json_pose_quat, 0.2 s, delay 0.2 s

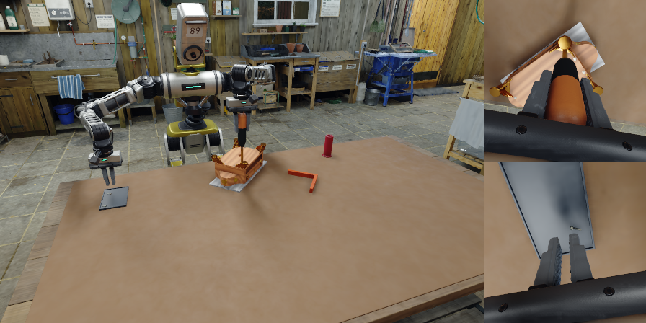R 474 -402 821, 0 0 -100, -3 -100 0, 11. L 550 118 1014, 1 0 -100, 0 -100 0, 33. Base. Camera 1610 -195 1407, -86 25 -44, 29 96 0
{"right": {"position": [0.474, -0.402, 0.821], "rotation": [0.002, 1.000, -0.014, 0.001], "gripper": 0.011}, "left": {"position": [0.550, 0.118, 1.014], "rotation": [0.000, 1.000, 0.000, 0.003], "gripper": 0.033}, "base": [0.000, 0.000, 0.000]}

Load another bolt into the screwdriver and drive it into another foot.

{"right": {"position": [0.475, -0.401, 0.821], "rotation": [0.002, 1.000, -0.014, 0.000]}, "left": {"position": [0.550, 0.118, 1.006], "rotation": [0.001, 1.000, 0.000, 0.001], "gripper": 0.000}}
